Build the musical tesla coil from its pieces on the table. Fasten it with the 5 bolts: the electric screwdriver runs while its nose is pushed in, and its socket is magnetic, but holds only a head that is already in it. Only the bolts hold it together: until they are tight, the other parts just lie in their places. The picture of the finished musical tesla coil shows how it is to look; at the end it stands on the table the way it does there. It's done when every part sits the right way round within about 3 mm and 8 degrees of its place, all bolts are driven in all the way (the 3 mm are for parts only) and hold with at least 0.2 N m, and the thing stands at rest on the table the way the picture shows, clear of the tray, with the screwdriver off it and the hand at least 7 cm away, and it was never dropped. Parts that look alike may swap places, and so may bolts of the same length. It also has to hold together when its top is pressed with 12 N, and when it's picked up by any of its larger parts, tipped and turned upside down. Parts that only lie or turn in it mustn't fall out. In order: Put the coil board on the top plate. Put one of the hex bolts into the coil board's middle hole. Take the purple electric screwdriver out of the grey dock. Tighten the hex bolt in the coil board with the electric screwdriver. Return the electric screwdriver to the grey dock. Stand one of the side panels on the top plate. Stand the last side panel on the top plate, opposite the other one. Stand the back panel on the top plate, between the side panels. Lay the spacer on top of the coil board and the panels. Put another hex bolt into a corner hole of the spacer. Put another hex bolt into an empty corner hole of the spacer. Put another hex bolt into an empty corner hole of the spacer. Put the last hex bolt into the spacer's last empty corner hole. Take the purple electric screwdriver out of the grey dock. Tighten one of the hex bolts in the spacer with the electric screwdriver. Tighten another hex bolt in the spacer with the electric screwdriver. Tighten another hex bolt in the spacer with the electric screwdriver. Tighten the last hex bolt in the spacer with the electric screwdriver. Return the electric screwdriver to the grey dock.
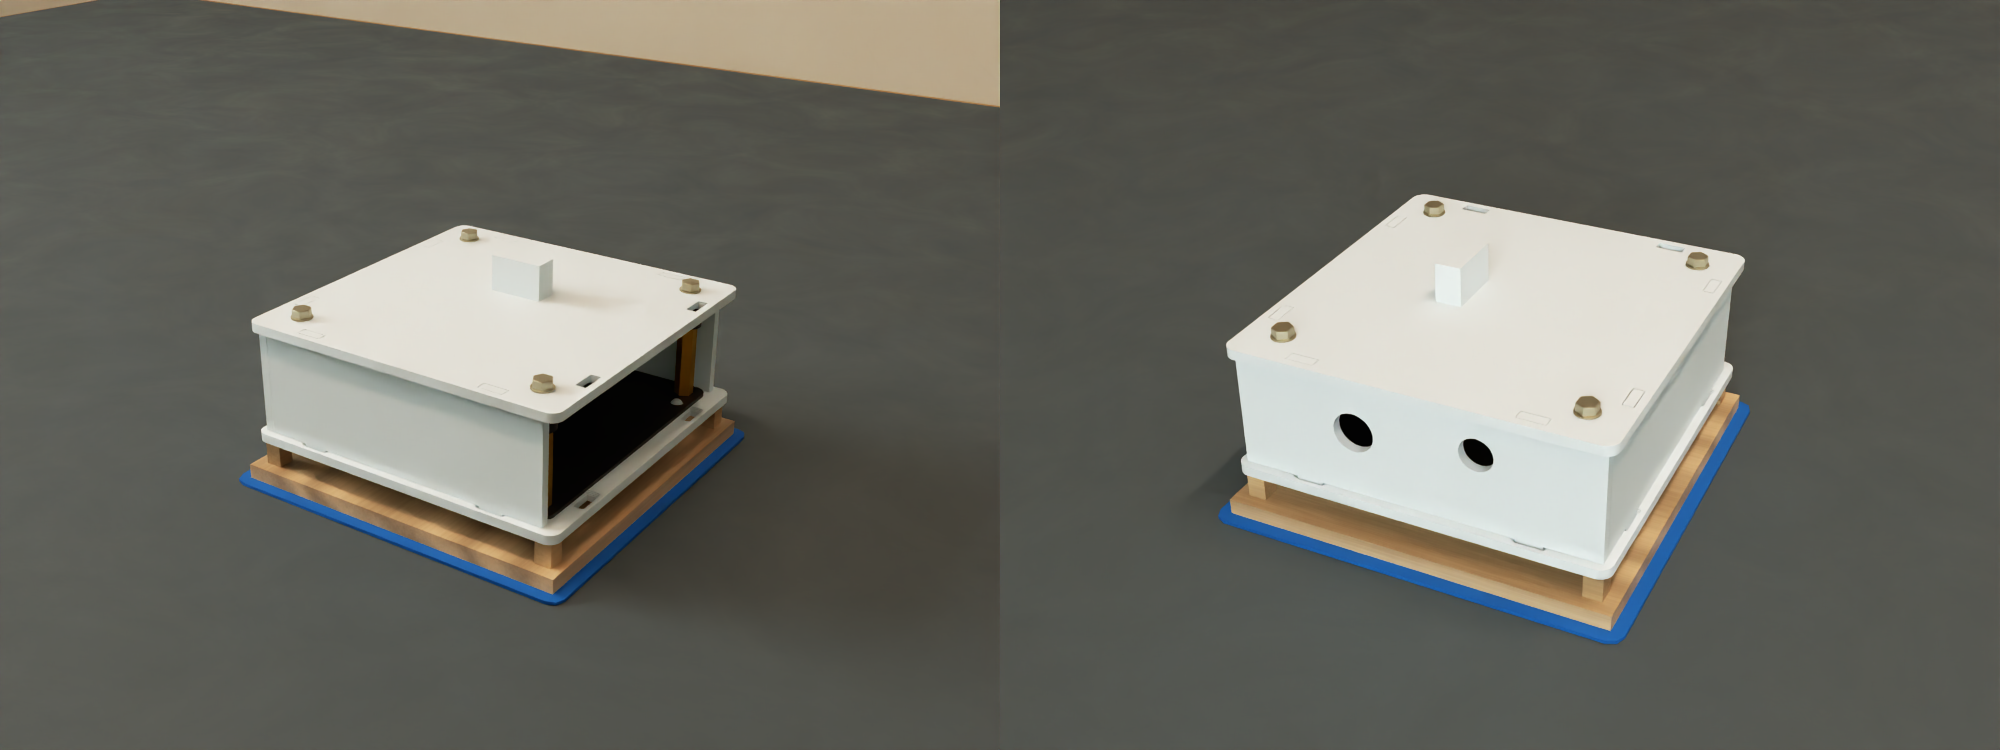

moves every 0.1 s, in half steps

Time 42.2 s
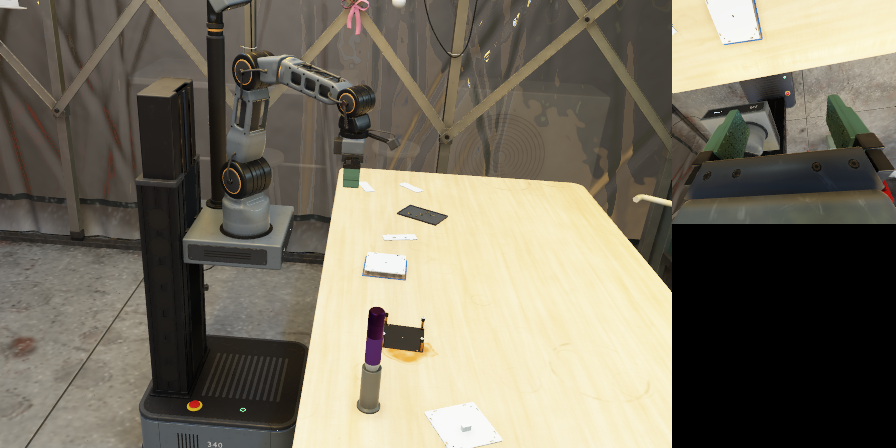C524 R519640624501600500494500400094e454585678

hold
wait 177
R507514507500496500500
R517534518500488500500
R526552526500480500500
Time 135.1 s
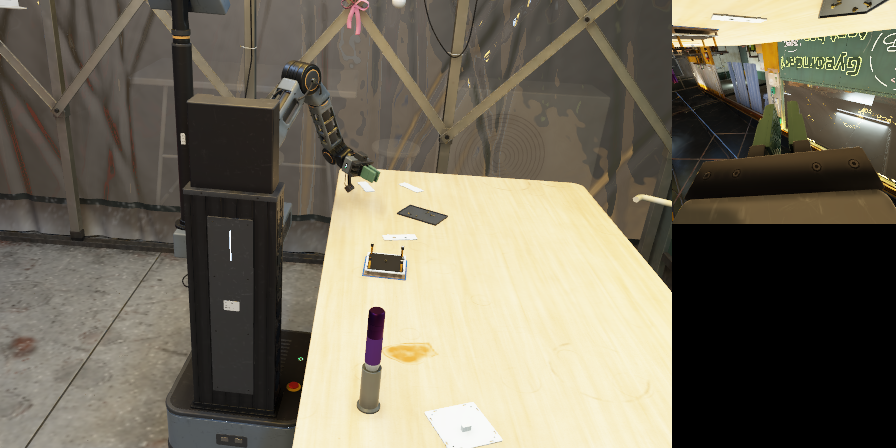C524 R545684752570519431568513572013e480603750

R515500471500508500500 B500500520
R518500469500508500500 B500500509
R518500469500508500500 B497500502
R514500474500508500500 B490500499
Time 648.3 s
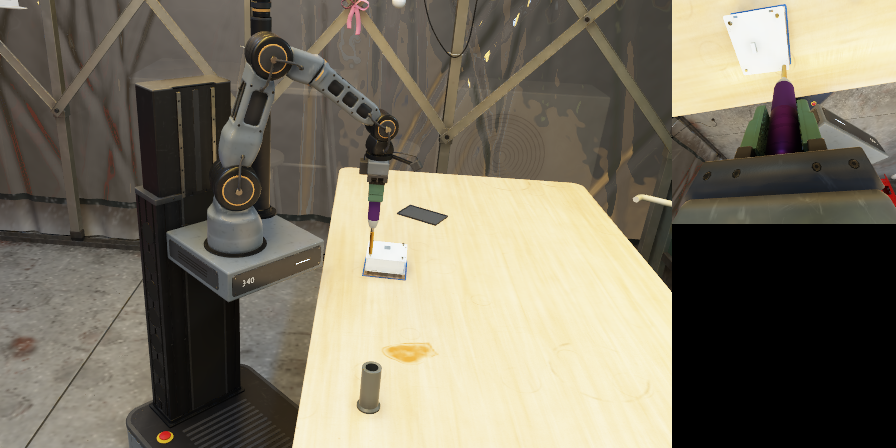C524 R537659641500600500493500400032e468565619

R500500500
R500500500
R500502500
hold
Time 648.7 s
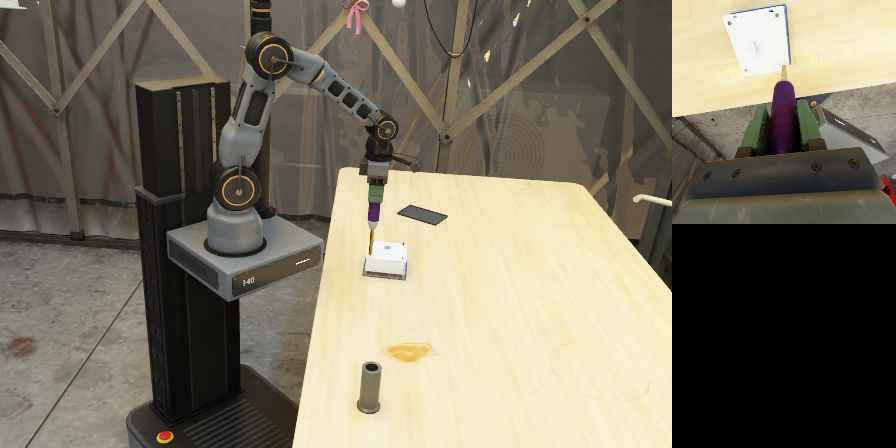C524 R537659641500600500493500400032e468565619

hold
R500498500
hold
hold
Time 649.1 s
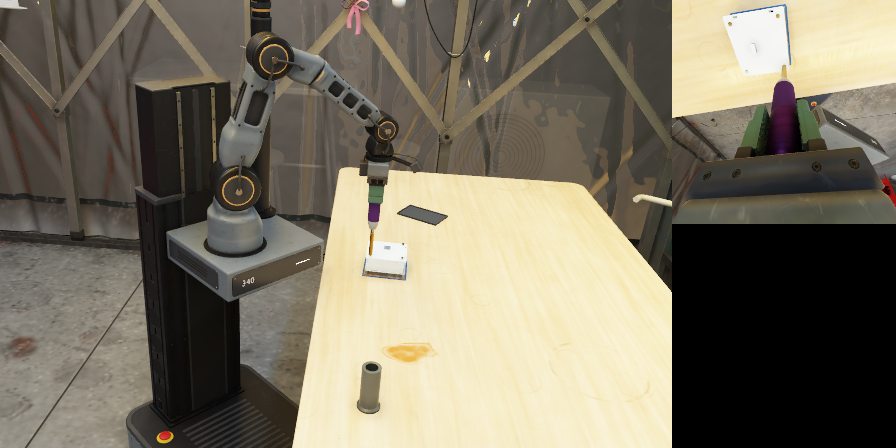C524 R537659641500600500493500400032e468565619

hold
hold
hold
hold
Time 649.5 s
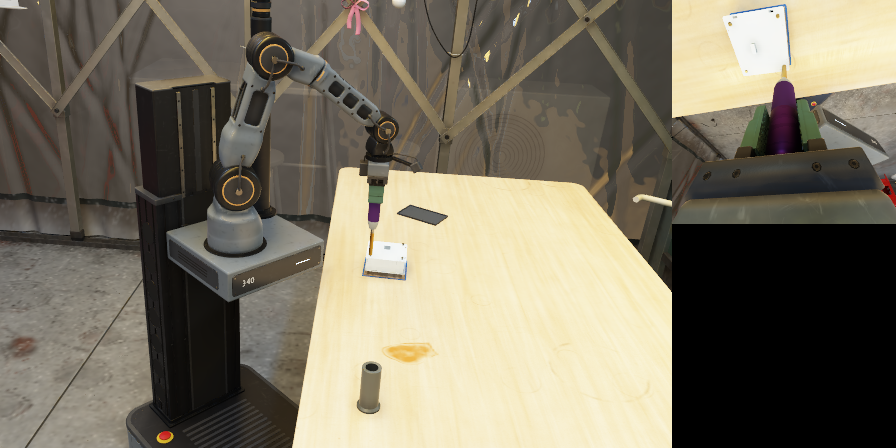C524 R537659641500600500493500400032e468565619

hold
hold
hold
hold
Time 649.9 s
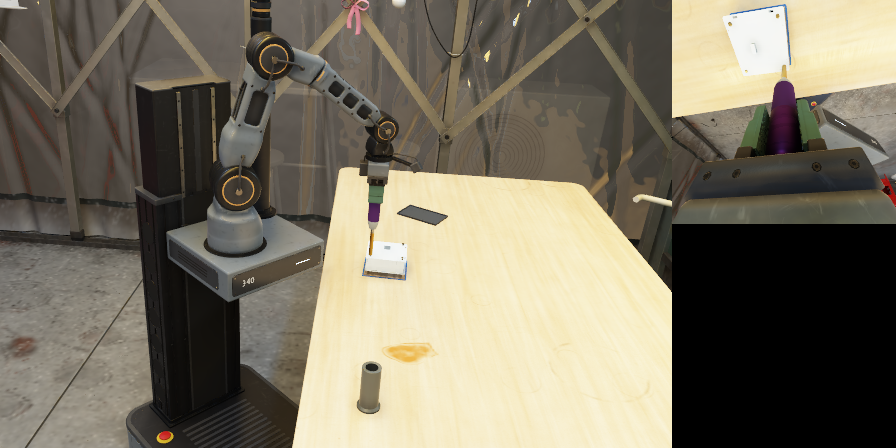C524 R537659641500600500493500400032e468565619

hold
hold
hold
hold
